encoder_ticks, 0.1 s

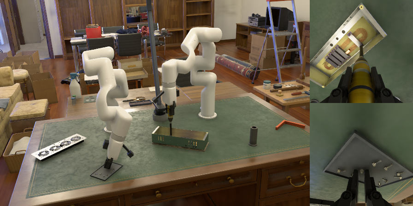R joints -17 21 16 127 -45 44 -51, 516 -406 32, -3 -40 -92, 100 -8 0, 11. L joints 31 -6 22 130 3 56 -27, 311 -12 188, 0 0 -100, -98 -19 0, 33. Camera 1867 -446 856, -91 20 -36, 24 97 -5
1859,2290,2225,3491,1531,2544,1472,11,2400,1976,2301,3529,2081,2684,1736,33

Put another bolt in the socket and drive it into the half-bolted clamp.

1859,2291,2224,3494,1528,2540,1476,7,2400,1975,2302,3533,2082,2682,1736,0
